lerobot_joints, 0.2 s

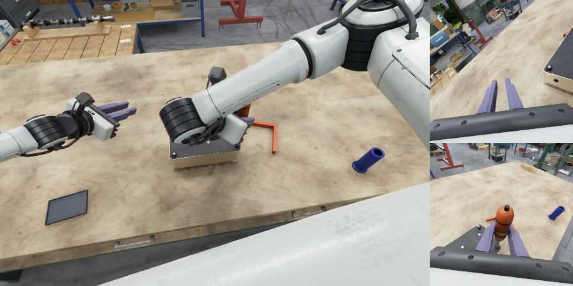R joints 92 16 -111 109 -121 115 148, 470 -198 971, 43 -66 -62, -84 -55 0, 32. L joints 75 42 -103 84 -146 11 -151, 669 127 908, 70 -50 -51, -70 -64 -32, 22. Torso joints 409. Base. Head -16 55. Camera 139 -20 1367, 56 -16 -81, -28 -96 0
{"right_j1.pos": 92.0, "right_j2.pos": 16.3, "right_j3.pos": -111.5, "right_j4.pos": 108.5, "right_j5.pos": -121.0, "right_j6.pos": 114.9, "right_j7.pos": 148.5, "right_grip.pos": 25, "left_j1.pos": 74.6, "left_j2.pos": 42.3, "left_j3.pos": -102.7, "left_j4.pos": 84.1, "left_j5.pos": -146.4, "left_j6.pos": 11.1, "left_j7.pos": -151.3, "left_grip.pos": 17, "t1.pos": 408.6, "forward.pos": 0.0, "left.pos": 0.0, "turn_left.pos": 0.0, "pan.pos": -16.1, "tilt.pos": 54.6}

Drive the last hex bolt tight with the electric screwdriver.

{"right_j1.pos": 91.7, "right_j2.pos": 16.3, "right_j3.pos": -111.9, "right_j4.pos": 108.3, "right_j5.pos": -121.2, "right_j6.pos": 114.5, "right_j7.pos": 148.4, "right_grip.pos": 0, "left_j1.pos": 74.7, "left_j2.pos": 42.2, "left_j3.pos": -102.9, "left_j4.pos": 83.9, "left_j5.pos": -146.2, "left_j6.pos": 11.0, "left_j7.pos": -151.3, "left_grip.pos": 17, "t1.pos": 408.3, "forward.pos": 0.0, "left.pos": 0.0, "turn_left.pos": 0.0, "pan.pos": -16.0, "tilt.pos": 54.6}
